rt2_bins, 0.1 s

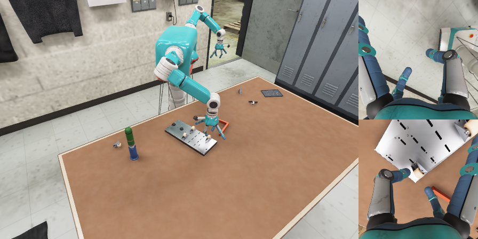R 319 -607 85, 1 -3 -100, 50 86 -2, 42, tips 0 -28 123, 96 0 108, 0 27 123, -97 0 108. L 315 491 91, 2 0 -100, 65 -76 1, 42, tips 0 28 124, 96 0 108, 0 -28 123, -92 0 112. Base. Camera 311 -1468 895, -15 75 -65, 98 19 0

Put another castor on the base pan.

0 128 128 129 128 128 128 170 128 128 128 128 128 128 128 128 128 128 128 128 128 128 128 128 128 128 170 128 128 128 128 128 128 128 128 128 128 128 128 128 128 128
